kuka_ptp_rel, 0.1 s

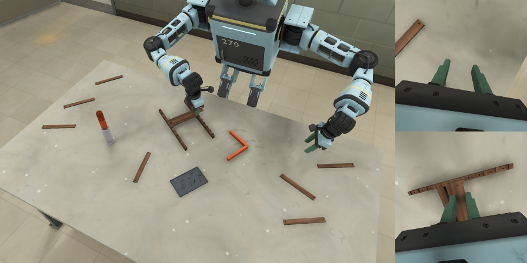R joints 97 24 -85 94 82 -91 107, 470 -82 98, -13 2 -99, 60 79 -7, 20. L joints 101 78 -93 86 -69 71 -75, 453 478 101, 1 -37 -93, -97 -22 7, 46. Torso joints 429. Base. Camera 1371 359 1118, -58 -28 -76, -43 90 0

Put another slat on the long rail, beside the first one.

R: PTP_REL {A1 0.18, A2 -1.49, A3 -1.48, A4 -1.29, A5 -0.94, A6 -1.56, A7 -0.30}
R: GRIP(0.0)
L: PTP_REL {A1 0.00, A2 0.40, A3 0.06, A4 -1.49, A5 -3.26, A6 0.84, A7 1.50}
